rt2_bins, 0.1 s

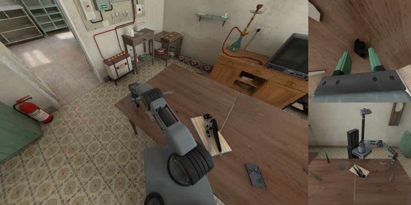R 619 230 33, -1 -2 -100, -7 100 -2, 47. Base. Camera 15 156 779, 61 -8 -78, -13 -99 0

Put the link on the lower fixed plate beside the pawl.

0 128 128 125 128 128 128 128 128 128 128
